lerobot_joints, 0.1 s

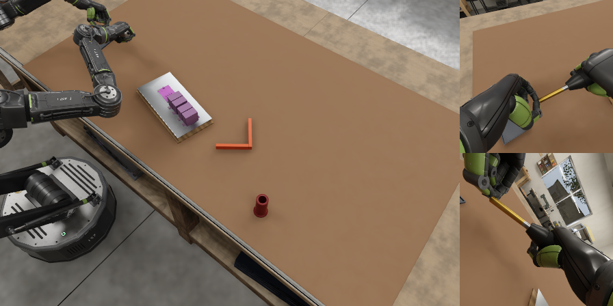R joints 68 28 -71 100 12 -80 51, 618 -108 878, 43 -25 -87, 90 21 38, 0, tips 35 63 103, 20 36 70, 5 35 70, -9 31 64, -22 31 61. L joints 68 22 -51 78 63 -79 53, 591 37 884, -25 -47 -84, -96 6 26, 0, tips 17 -39 106, 19 -51 108, 7 -45 62, -10 -43 56, -22 -41 51. Torso joints 312. Base. Camera -36 -1171 1863, 42 35 -84, 64 -77 0
{"right_j1.pos": 67.5, "right_j2.pos": 28.2, "right_j3.pos": -71.1, "right_j4.pos": 100.3, "right_j5.pos": 12.4, "right_j6.pos": -79.6, "right_j7.pos": 51.0, "right_grip.pos": 0, "right_thumb_x.pos": 35.2, "right_thumb_y.pos": 62.9, "right_thumb_z.pos": 102.9, "right_index_x.pos": 19.8, "right_index_y.pos": 36.3, "right_index_z.pos": 70.1, "right_middle_x.pos": 5.5, "right_middle_y.pos": 35.1, "right_middle_z.pos": 69.7, "right_ring_x.pos": -8.6, "right_ring_y.pos": 31.3, "right_ring_z.pos": 64.4, "right_little_x.pos": -22.0, "right_little_y.pos": 31.3, "right_little_z.pos": 60.6, "left_j1.pos": 67.6, "left_j2.pos": 21.5, "left_j3.pos": -51.0, "left_j4.pos": 77.6, "left_j5.pos": 63.4, "left_j6.pos": -78.8, "left_j7.pos": 52.9, "left_grip.pos": 0, "left_thumb_x.pos": 17.4, "left_thumb_y.pos": -39.3, "left_thumb_z.pos": 105.9, "left_index_x.pos": 19.1, "left_index_y.pos": -51.1, "left_index_z.pos": 108.0, "left_middle_x.pos": 6.6, "left_middle_y.pos": -45.2, "left_middle_z.pos": 62.2, "left_ring_x.pos": -9.9, "left_ring_y.pos": -42.9, "left_ring_z.pos": 56.1, "left_little_x.pos": -22.1, "left_little_y.pos": -41.5, "left_little_z.pos": 50.7, "t1.pos": 311.5, "forward.pos": 0.0, "left.pos": 0.0, "turn_left.pos": 0.0}

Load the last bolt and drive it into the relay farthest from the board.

{"right_j1.pos": 67.8, "right_j2.pos": 28.2, "right_j3.pos": -71.2, "right_j4.pos": 100.7, "right_j5.pos": 12.7, "right_j6.pos": -80.3, "right_j7.pos": 50.5, "right_grip.pos": 0, "right_thumb_x.pos": 34.1, "right_thumb_y.pos": 65.3, "right_thumb_z.pos": 101.8, "right_index_x.pos": 21.4, "right_index_y.pos": 43.2, "right_index_z.pos": 56.0, "right_middle_x.pos": 5.1, "right_middle_y.pos": 42.9, "right_middle_z.pos": 58.4, "right_ring_x.pos": -9.2, "right_ring_y.pos": 41.2, "right_ring_z.pos": 54.4, "right_little_x.pos": -20.8, "right_little_y.pos": 40.4, "right_little_z.pos": 51.6, "left_j1.pos": 67.7, "left_j2.pos": 21.2, "left_j3.pos": -51.1, "left_j4.pos": 77.7, "left_j5.pos": 63.4, "left_j6.pos": -78.6, "left_j7.pos": 53.1, "left_grip.pos": 0, "left_thumb_x.pos": 18.4, "left_thumb_y.pos": -44.3, "left_thumb_z.pos": 102.9, "left_index_x.pos": 20.1, "left_index_y.pos": -47.2, "left_index_z.pos": 106.0, "left_middle_x.pos": 6.6, "left_middle_y.pos": -45.3, "left_middle_z.pos": 62.2, "left_ring_x.pos": -10.8, "left_ring_y.pos": -43.1, "left_ring_z.pos": 56.4, "left_little_x.pos": -21.8, "left_little_y.pos": -41.5, "left_little_z.pos": 50.6, "t1.pos": 311.6, "forward.pos": 0.0, "left.pos": 0.0, "turn_left.pos": 0.0}
